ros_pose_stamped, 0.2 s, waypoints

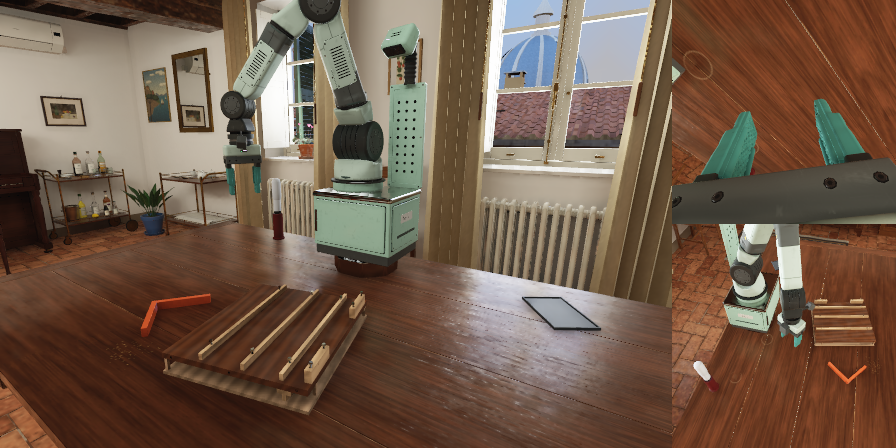R 243 -254 253, 0 1 -100, 87 -49 0, 60. Camera 928 534 406, -80 -55 -24, -57 82 -1
pose: {position: {x: 0.2432, y: -0.2536, z: 0.2530}, orientation: {x: -0.864, y: -0.504, z: 0.000, w: 0.003}}
gripper: {position: 0.0595}

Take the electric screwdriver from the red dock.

pose: {position: {x: 0.2050, y: -0.2866, z: 0.2600}, orientation: {x: -0.836, y: -0.548, z: 0.000, w: 0.003}}
